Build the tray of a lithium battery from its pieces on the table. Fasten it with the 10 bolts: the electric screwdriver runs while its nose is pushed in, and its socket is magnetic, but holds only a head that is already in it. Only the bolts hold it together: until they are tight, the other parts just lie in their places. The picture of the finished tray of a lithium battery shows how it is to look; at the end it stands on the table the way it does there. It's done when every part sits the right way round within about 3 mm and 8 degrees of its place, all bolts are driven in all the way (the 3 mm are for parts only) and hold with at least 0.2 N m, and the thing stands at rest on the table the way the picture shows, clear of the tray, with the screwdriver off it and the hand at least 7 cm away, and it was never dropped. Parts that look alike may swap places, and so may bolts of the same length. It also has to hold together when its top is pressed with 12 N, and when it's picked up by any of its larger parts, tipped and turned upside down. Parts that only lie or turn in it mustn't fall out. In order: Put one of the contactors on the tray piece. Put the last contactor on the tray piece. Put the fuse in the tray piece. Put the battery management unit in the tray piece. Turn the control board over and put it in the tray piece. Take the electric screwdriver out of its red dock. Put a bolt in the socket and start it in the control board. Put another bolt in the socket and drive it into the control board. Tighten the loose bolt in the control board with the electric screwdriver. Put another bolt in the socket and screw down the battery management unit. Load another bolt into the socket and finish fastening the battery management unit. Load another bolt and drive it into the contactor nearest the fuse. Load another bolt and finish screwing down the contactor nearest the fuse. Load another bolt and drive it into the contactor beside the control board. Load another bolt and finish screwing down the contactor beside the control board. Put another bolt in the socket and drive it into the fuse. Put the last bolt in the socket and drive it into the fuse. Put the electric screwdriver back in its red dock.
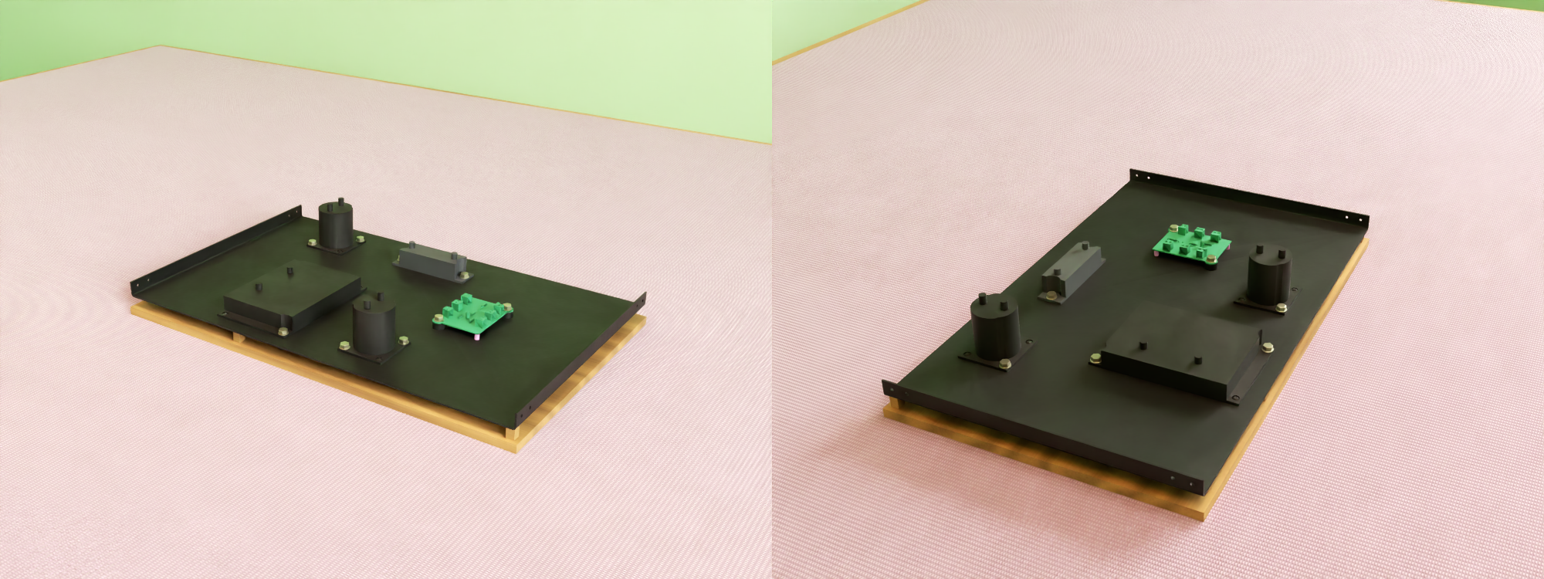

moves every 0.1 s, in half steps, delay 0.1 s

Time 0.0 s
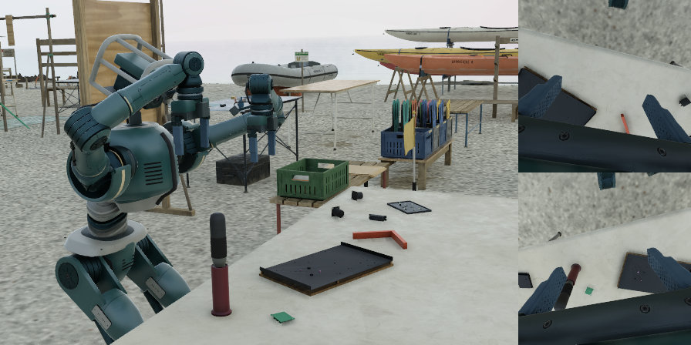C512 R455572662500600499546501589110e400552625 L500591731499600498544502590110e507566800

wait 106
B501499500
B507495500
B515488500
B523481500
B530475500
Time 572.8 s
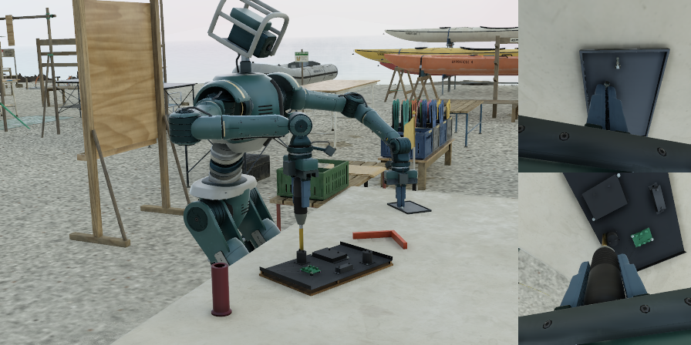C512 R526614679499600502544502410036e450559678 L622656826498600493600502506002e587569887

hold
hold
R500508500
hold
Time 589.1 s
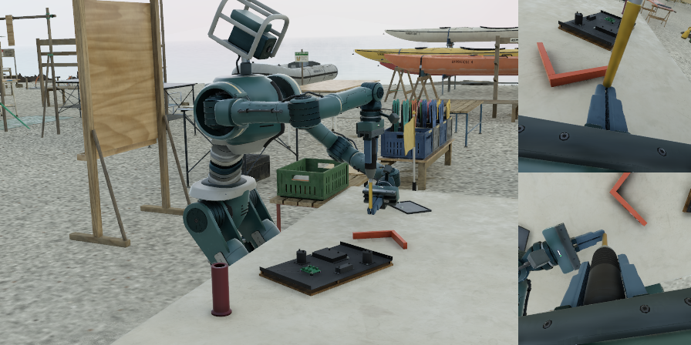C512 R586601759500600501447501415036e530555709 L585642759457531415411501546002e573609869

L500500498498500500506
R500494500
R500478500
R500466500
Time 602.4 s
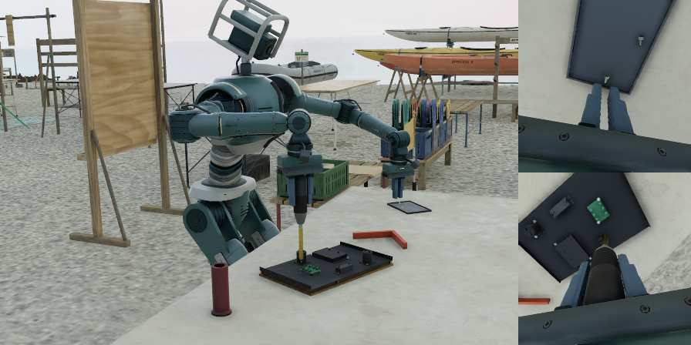C512 R524611668501600501405501469036e450558678 L623651838501600505407503463011e582576895

hold
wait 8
L500502496
L503504492
L503506490502500500500
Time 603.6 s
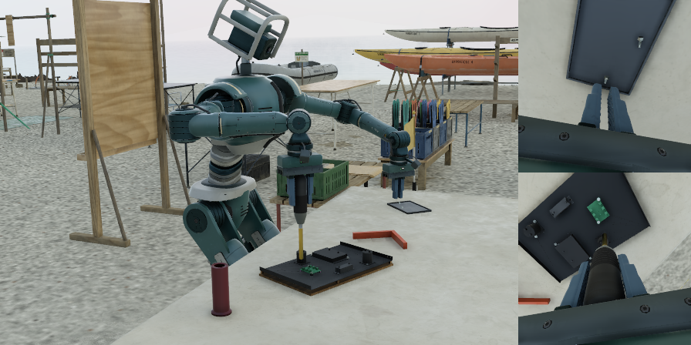C512 R524611668501600501405501469036e450558678 L623652838501600505407503463011e582576895

L503506490
L503506490
L503508492
L502508496
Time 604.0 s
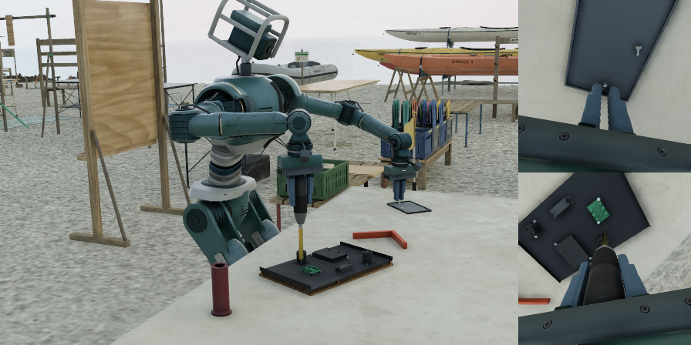C512 R524611668501600501405501469036e450558678 L624653836501600506407503463011e583578892

L502508500
L500510502
L498510500e502496498
L498508500
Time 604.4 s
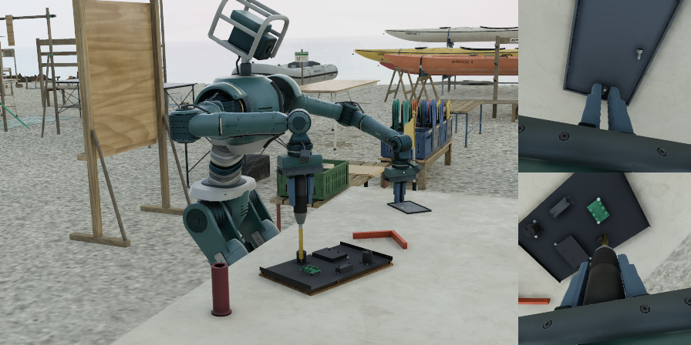C512 R524611668501600501405501469036e450558678 L624655836501600506407503463011e583578892

L500506500
hold
hold
L500500500500500500496
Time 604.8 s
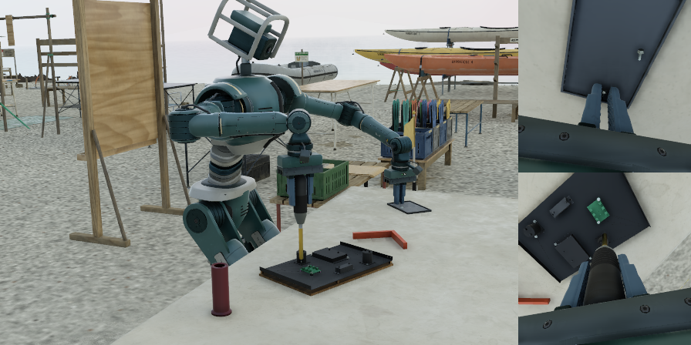C512 R524611668501600501405501469036e450558678 L624656836501600506407503463011e583578891

hold
hold
L502500498
L503500494500500500497
L503500492
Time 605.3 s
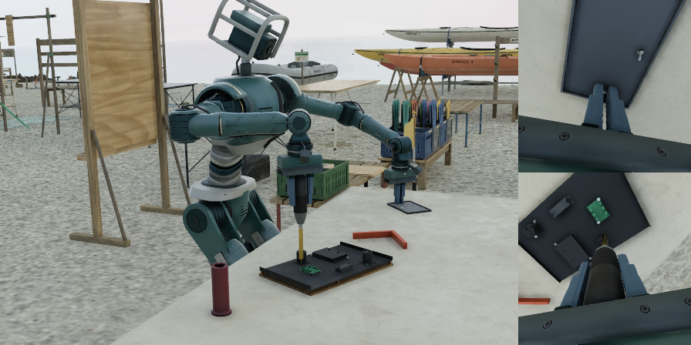C512 R524611668501600501405501469036e450558678 L624656835501600506407503463006e584578891

L503500492
L505500492500500500506
L503500492
L503500494
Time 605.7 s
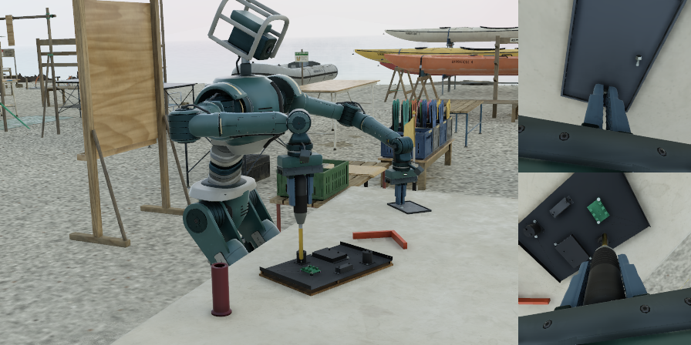C512 R524611668501600501405501469036e450558678 L625656834501600506407503463006e584578890

L500500498498500500514
L500500500498500500504
hold
L500500504
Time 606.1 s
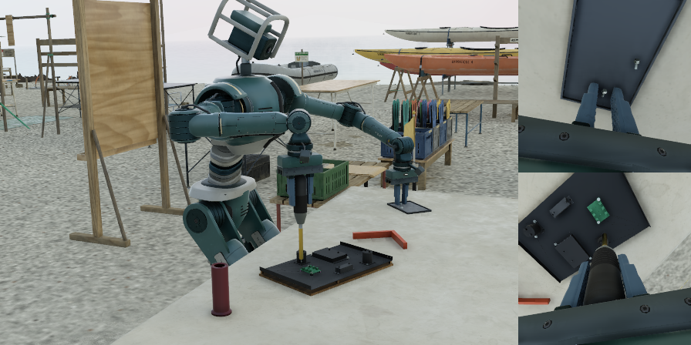C512 R524611668501600501405501469036e450558678 L625656833501600506407503463015e584578889

L497500506
L497500510
L497500510
L497500510
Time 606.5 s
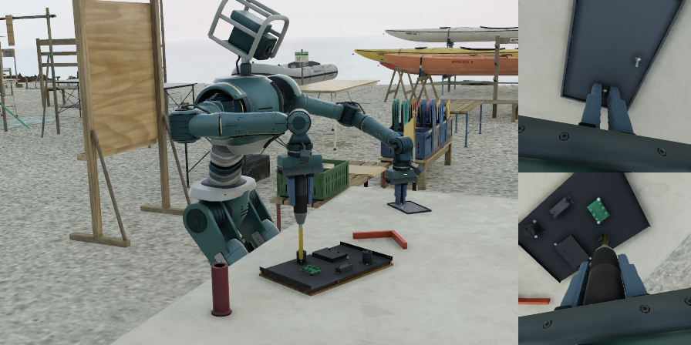C512 R524611668501600501405501469036e450558678 L624656834501600506407503463010e584578891

L495500508
L497502506
L500502504
hold
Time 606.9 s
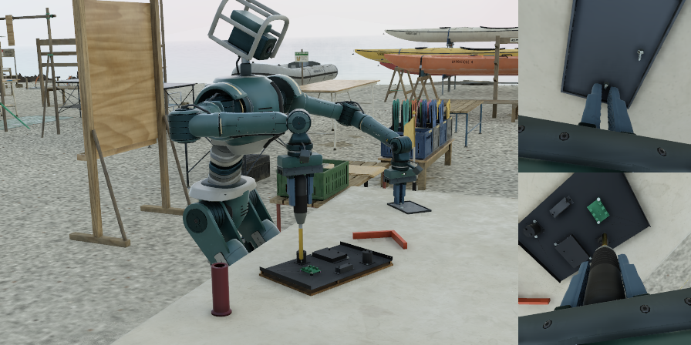C512 R524611668501600501405501469036e450558678 L624656836501600505407503463010e583578892

L500500502500500500497
hold
hold
hold
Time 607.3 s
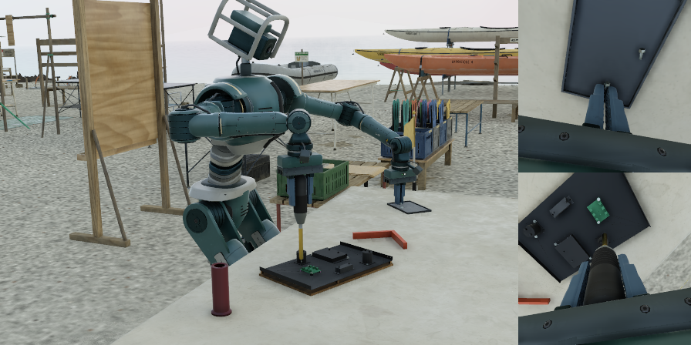C512 R524611668501600501405501469036e450558678 L624656836501600505407503463005e583578892

hold
L500500498
L500502498500500500495
hold
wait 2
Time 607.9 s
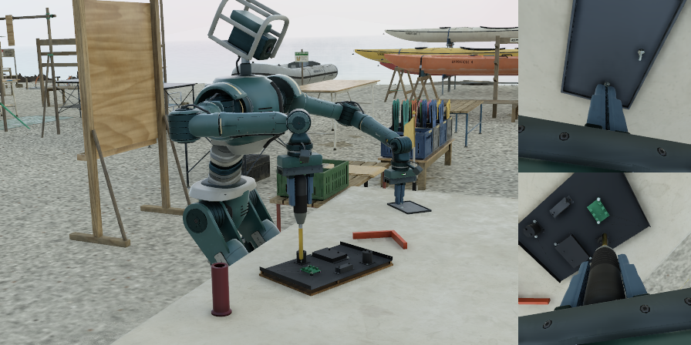C512 R524611668501600501405502469036e450558678 L624656836501600506407503463001e583578891

hold
hold
hold
hold
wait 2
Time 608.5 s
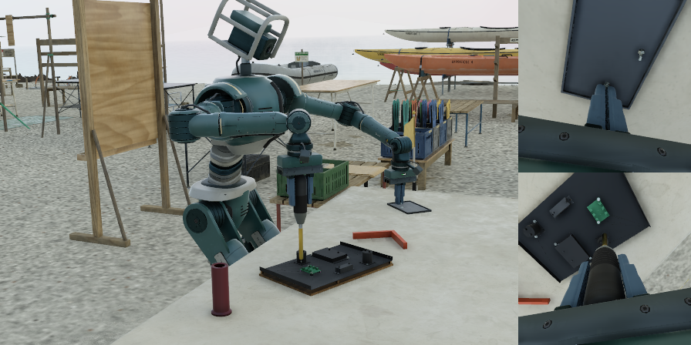C512 R524611668501600501405501469036e450558678 L624656836501600505407503463002e583578892

hold
hold
hold
hold
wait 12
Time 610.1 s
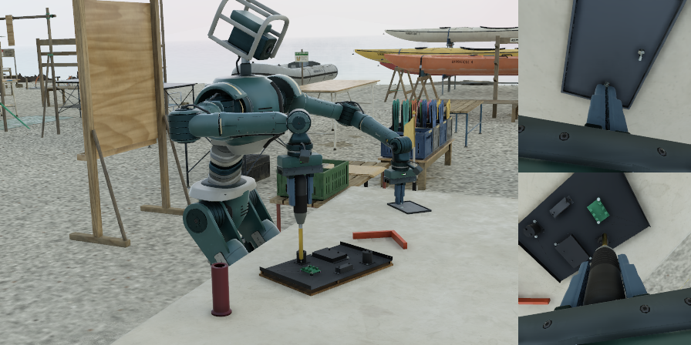C512 R524611668501600501405501469036e450558678 L624656836501600505407503463002e583578892

hold
hold
hold
hold
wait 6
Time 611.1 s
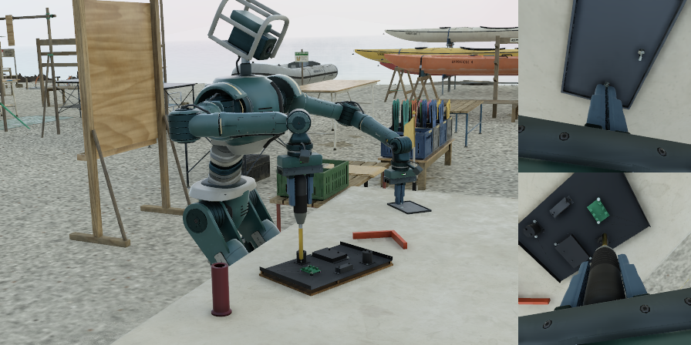C512 R524611668501600501405501469036e450558678 L624656836501600505407503463002e583578892

hold
hold
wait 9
R500500502
R500502504
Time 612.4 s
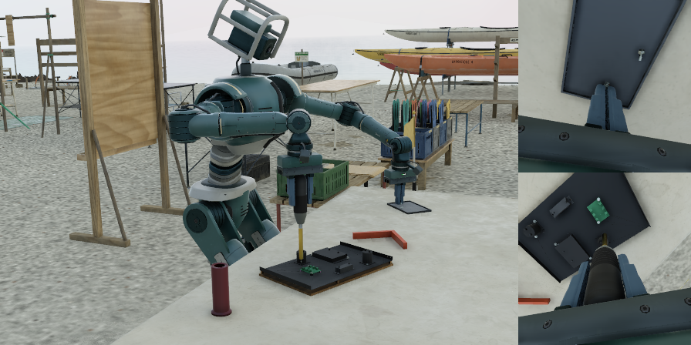C512 R524611668501600501405502469036e450558678 L624656836501600505407503463002e583578892

R500504504
hold
R500502500
R502504500
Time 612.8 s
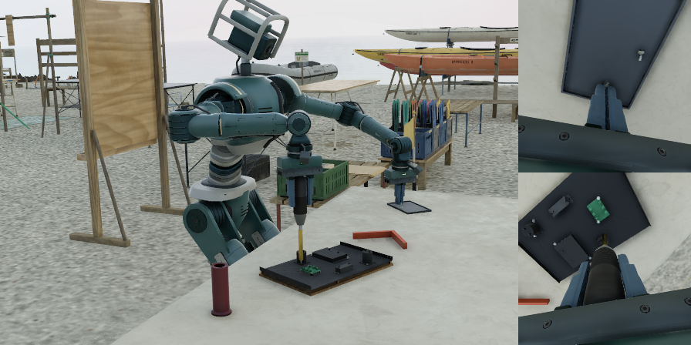C512 R524612668501600501405501469036e450558678 L624656836501600505407503463002e583578892

hold
R500502502
R500502502
R500504500
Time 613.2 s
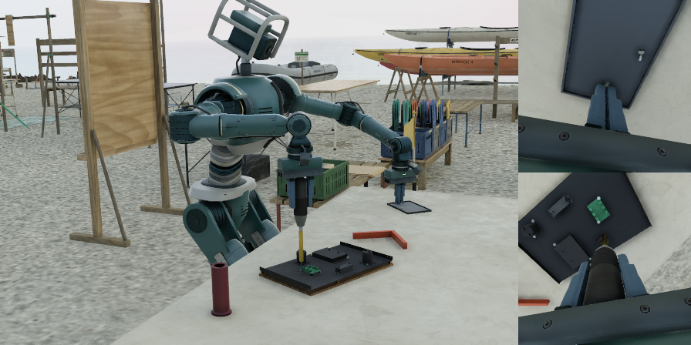C512 R524613668501600501405502469036e450558678 L624656836501600505407503463002e583578892

hold
hold
hold
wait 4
R500498502
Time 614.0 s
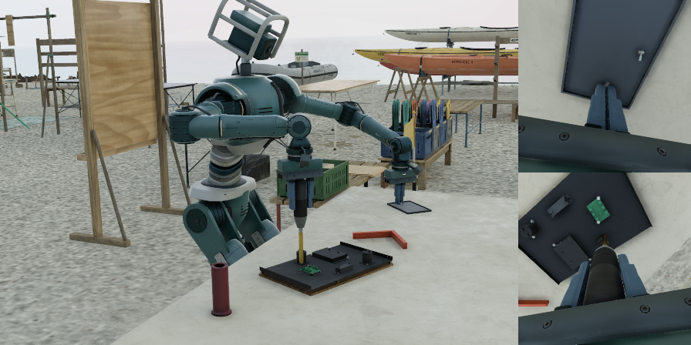C512 R524613668501600501405501469036e450558678 L624656836501600505407503463002e583578892

R500502502
R500508500
R500510500
R500512500
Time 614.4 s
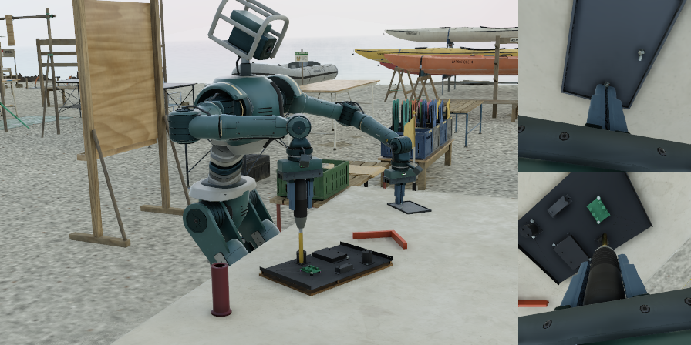C512 R524614668501600501405502469036e450558678 L624656836501600505407503463002e583578891

R500508500
hold
R500508500
hold
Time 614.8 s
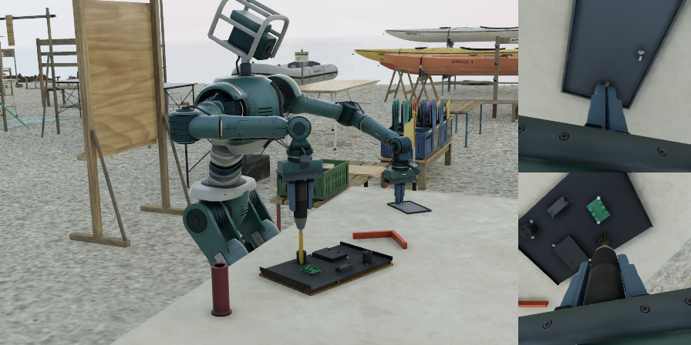C512 R524614668501600501405502469036e450558678 L624656836501600505407503463002e583578891

hold
hold
hold
R500508500
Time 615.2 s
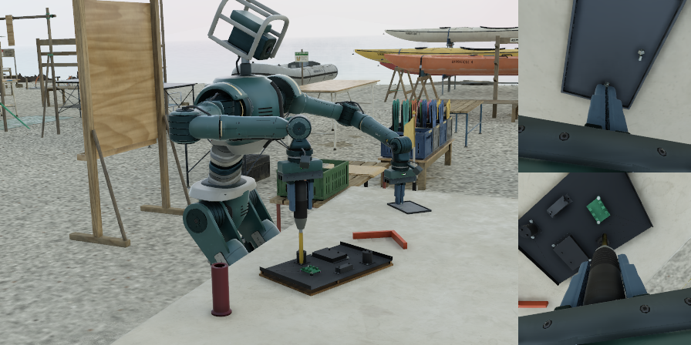C512 R524615668501600501405502469036e450558678 L624656836501600505407503463002e583578891

R500510500
hold
hold
hold
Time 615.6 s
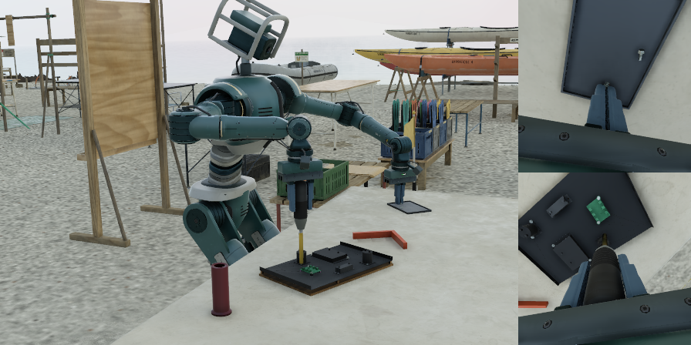C512 R524615668501600501405501469036e450559678 L624656836501600505407503463002e583578891

hold
hold
R500510500
hold
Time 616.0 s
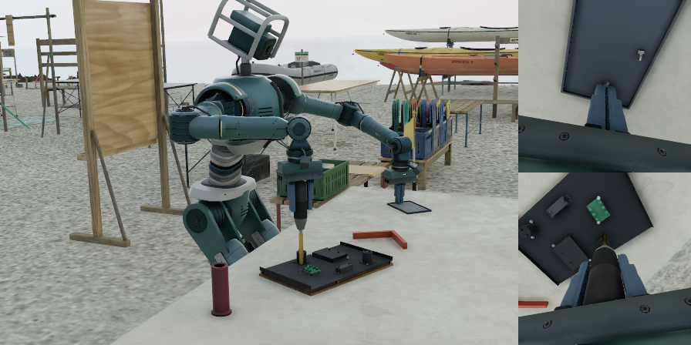C512 R524615668501600501405501469036e450559678 L624656836501600505407503463002e583578891

hold
hold
hold
hold
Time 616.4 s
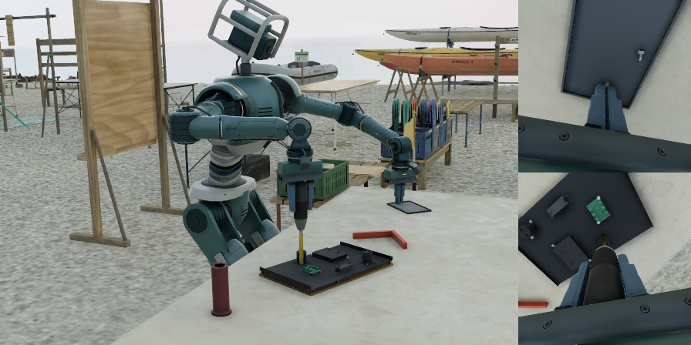C512 R524615668501600501405501469036e450559678 L624656836501600505407503463002e583578891

hold
R498510500
hold
hold
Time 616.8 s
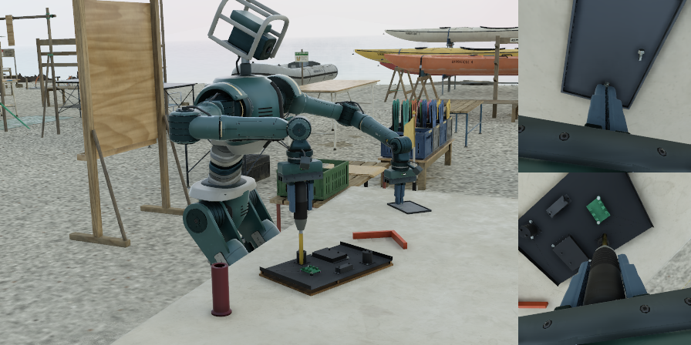C512 R524615668501600501405502469036e450559678 L624656836501600505407503463002e583578892

R500508500
hold
R500510500
hold
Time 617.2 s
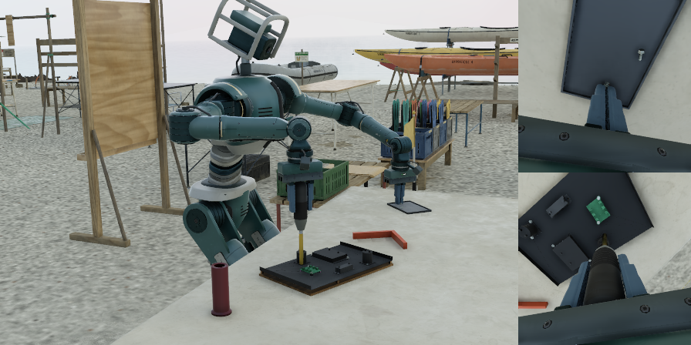C512 R524615668501600501405501469036e450559678 L624656836501600505407503463002e583578892

hold
hold
hold
hold
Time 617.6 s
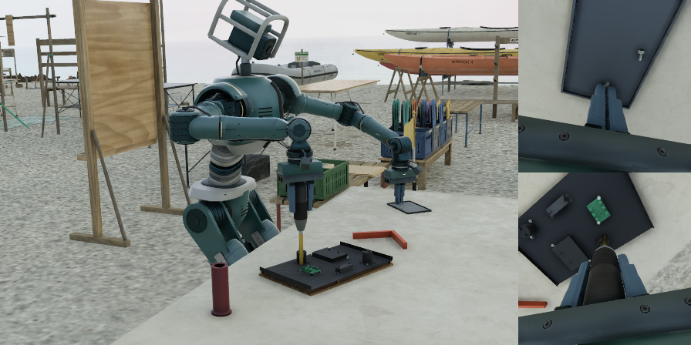C512 R524616668501600501405501468036e450559678 L624656836501600505407503463002e583578892

hold
hold
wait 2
Re500550502
Le500500496
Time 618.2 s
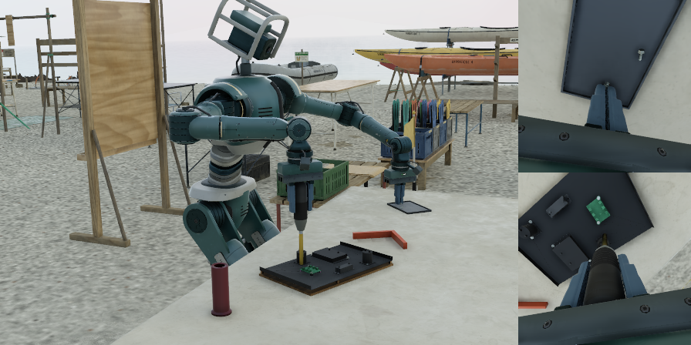C512 R524615668501600501405501469036e450559678 L624656836501600505407503463002e583578892

Re498532504
hold
L500502498
hold
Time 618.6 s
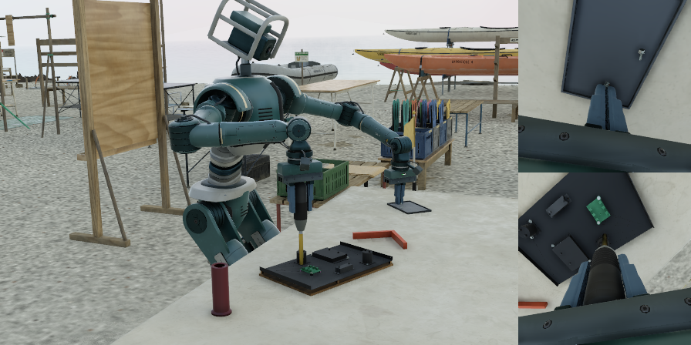C512 R524616668501600501405502468036e450565678 L624656836501600505407503463002e583578892

hold
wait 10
L500498498
R500504500 L500494498
R500498500 L499488494498500502500
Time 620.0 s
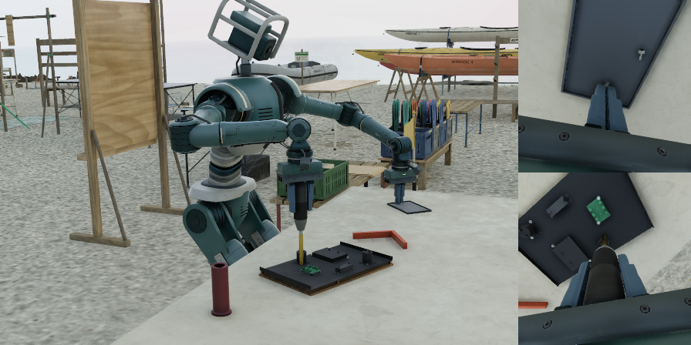C512 R524615668501600501405502469036e450565678 L624656836501600506407503463002e583578892

R500492500 L496484485496504504500
R502484498 L487482472487508505500
R506470499 L478484457481514508500
R518460502500498500500 L470486442473518511500
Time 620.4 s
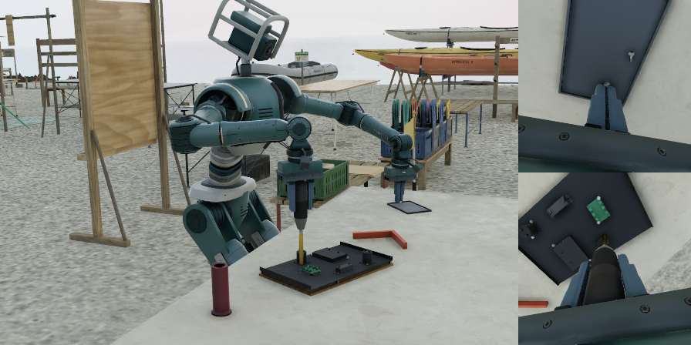C512 R525614668501600501405501469036e450565678 L622653832499600502406500466002e583578892

R531464507500496500500 L460486423464524514500
R549470509500496500500 L454488408456528513500
R565474515500494500500 L447494400450530515500
R580478523500492500500 L445496395446530512500
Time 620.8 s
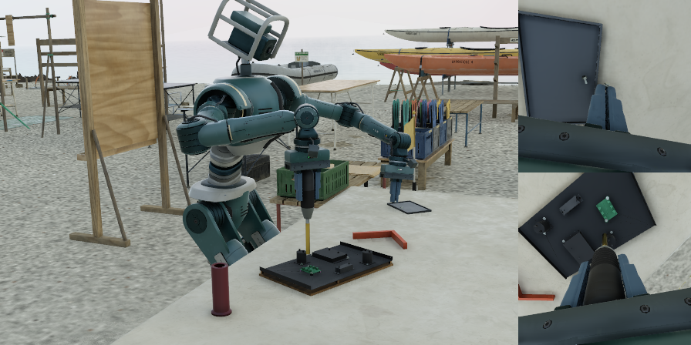C512 R531607669501600501406501467036e457566677 L615651817489597479402485484002e583580891

R589484530498492500500 L447494396445528510500
R586488540498490500500 L447492396445528508500
R579488549500488500500e581500511 L447490396443526506500
R570488560500488500500e571490512 L447488396441524502500
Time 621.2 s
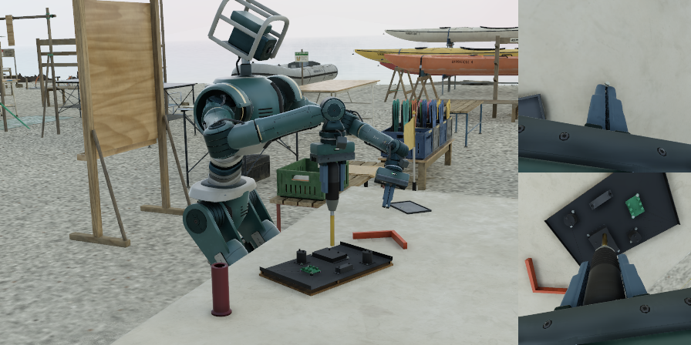C512 R548604675500600501408501461036e476568677 L603649795473581448404477513002e582588887

R563486571500488498500e563480513 L449488398440520499500
R553486582500488498500e557480514 L452490406444518498500
R547484590500486500500e553474514 L457488415448514498500
R540488595500486500500 L464492428454512497500e475558455
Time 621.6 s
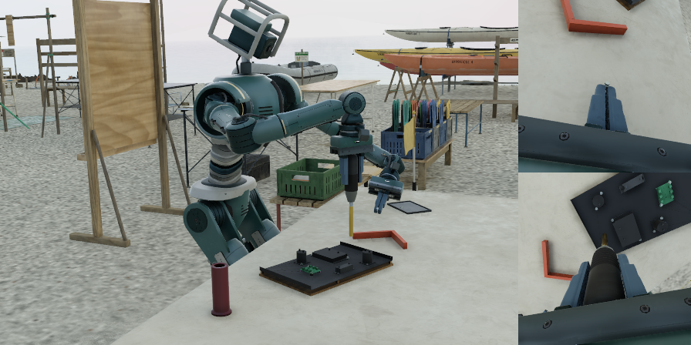C512 R562601689501600501412501453036e490565680 L593647774462554425408486536002e578599879

R538484597500486500500 L470492440462508498500
R536482596500486498500e556472524 L478490457472506497500
R536486596500484500500 L483498472482504498500
R538484599502486500500 L494498485
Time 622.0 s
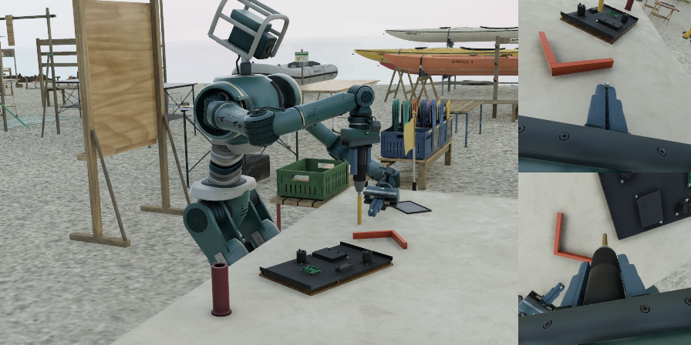C512 R570599709500600501417501444036e501561684 L586645761457532415410499545002e573609870

R538484599502486500500e564484541
R534484598500486500500e558466542 L500500500e500502502
R532486598500486498500
R528490598500486500500
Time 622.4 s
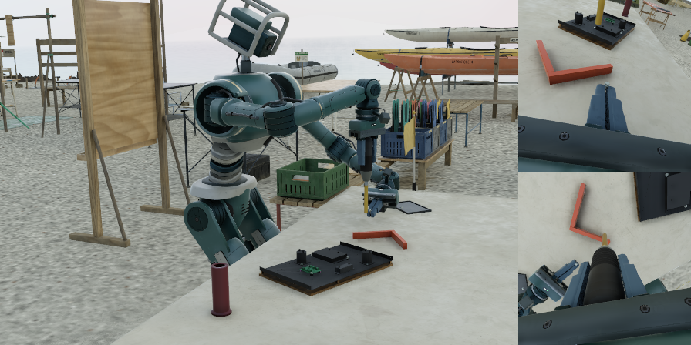C512 R578596730500600501423501436036e515556692 L585644759457529415411501545002e572610868

R526484595500486500500
R519494585500488500500
R514502572500490498500
R510510555500492498500
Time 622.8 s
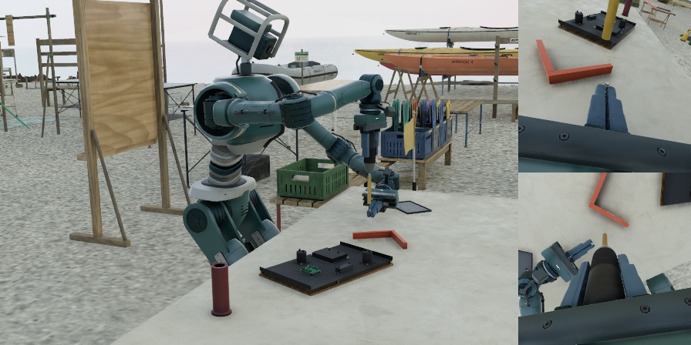C512 R583594749500600501430500429036e526554703 L585645759457529415411501545002e572611869

R507514543500494500500
R505518527
R502520514
R502518504
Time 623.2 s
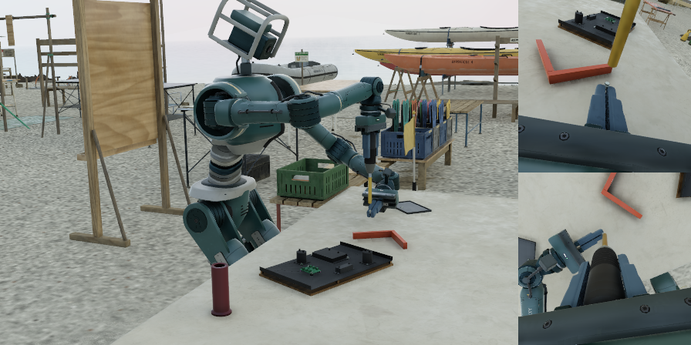C512 R585597759500600501433501426036e530555709 L585645759457529415411501545002e572611869

R500512502
L500500500498500500500
L500498500
hold
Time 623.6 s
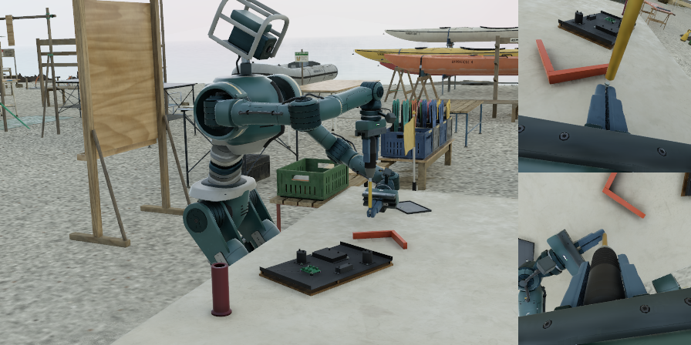C512 R585601759500600501433501426036e531556709 L585645759457529414411501545002e572611869

hold
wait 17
L500498500
L498494500
L498490500
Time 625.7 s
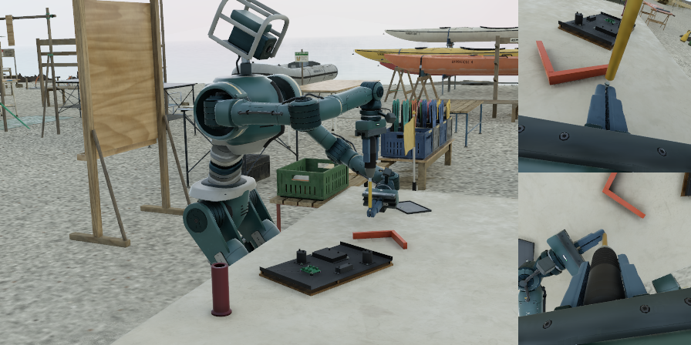C512 R585601759500600501433501426036e531556709 L585644759457529414411501545002e572611869

L498492500
hold
L500498500
L500498500
L500496500
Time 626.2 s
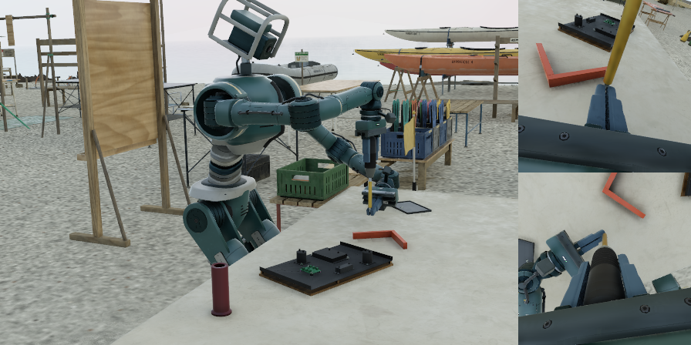C512 R585601759500600501433501426036e531556709 L585643759457529414411501545002e572611869

hold
hold
L498498500
hold
L500498500
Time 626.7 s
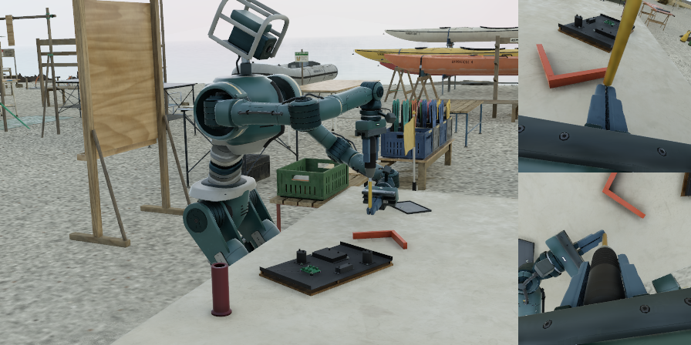C512 R585601759500600501433501426036e531556709 L585642759457529414411501545002e573610869

L500496500
hold
L500498500
hold
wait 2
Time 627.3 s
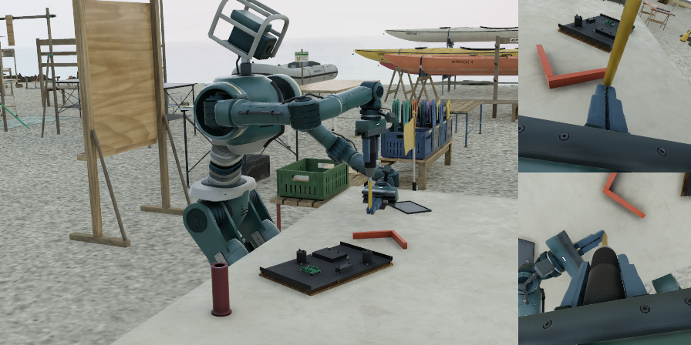C512 R585600759500600501433501426036e531556709 L585642759457529414411501545002e573610869

hold
hold
hold
R500498500
hold
hold
hold
L500500500
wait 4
R498498500500496500500
R498500500500484500500
R498500498502470500500
R498500498502462500500
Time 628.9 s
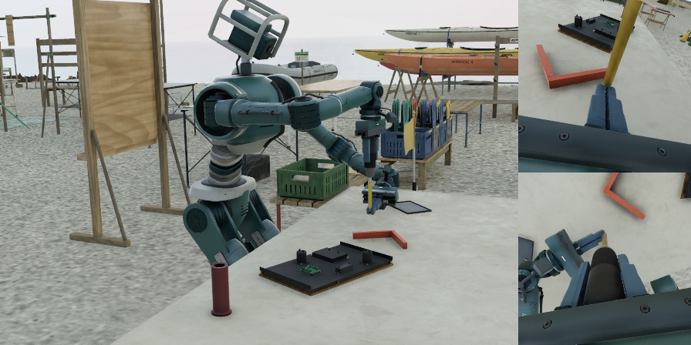C512 R585600759500600501437501423036e530556709 L585642759457529414411501545002e573610869

R498500500500462500500
R498500500500462500500
R498500500500462500500
R498502498500462500500
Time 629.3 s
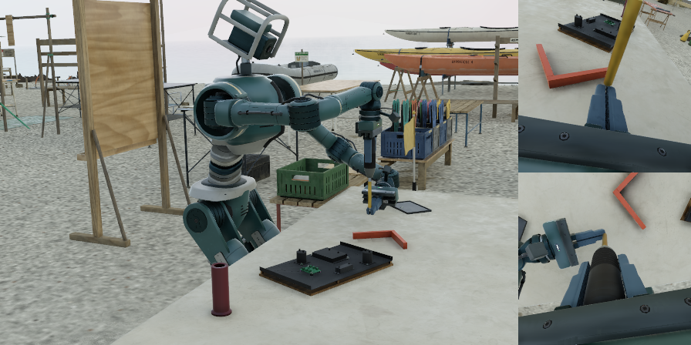C512 R585601759500600501460501408036e530556709 L585642759457529414411501545002e573610869

R498500500500462500500
R500500498500462500500
R502500500500462500500
R502500500500462502500
